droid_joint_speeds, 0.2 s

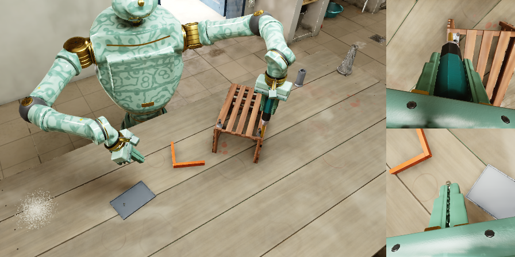R joints 92 39 -77 94 -104 85 -42, 551 -94 153, 1 51 -86, 94 -30 -17, 2. L joints 139 46 -120 73 -106 117 -63, 576 373 301, 0 1 -100, -71 -70 -1, 29. Torso joints 230. Base. Camera 1276 -119 1038, -66 21 -72, 29 96 1

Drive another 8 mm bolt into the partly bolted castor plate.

[-0.05, 0.08, 0.12, 0.17, 0.20, -0.16, -0.91, 1.00, 0.00, 0.01, 0.00, 0.00, 0.00, -0.01, 0.00, 1.00, 0.000, 0.000, 0.000, 0.00]
